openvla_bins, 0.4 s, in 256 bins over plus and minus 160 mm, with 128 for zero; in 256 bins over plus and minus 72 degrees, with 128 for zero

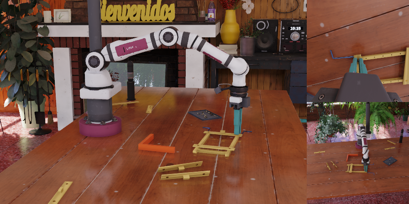R 320 109 1645, 2 97 23, -55 20 -81, 6. Camera 514, -1 -97 -23

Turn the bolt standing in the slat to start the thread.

128 128 128 130 202 145 14
